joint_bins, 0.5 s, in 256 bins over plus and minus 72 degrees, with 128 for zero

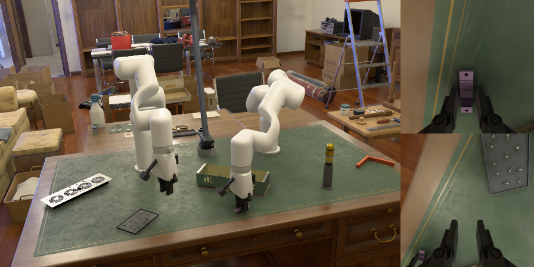R joints 2 12 2 115 -1 53 63, 568 -298 150, 0 0 -100, -86 -52 0, 26. L joints 4 51 39 86 -36 56 -22, 587 -7 35, 0 0 -100, -97 -26 0, 26. Camera 1867 -446 856, -91 20 -36, 24 97 -5

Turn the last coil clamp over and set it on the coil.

128 128 128 128 128 128 128 73 128 128 128 128 128 128 128 0
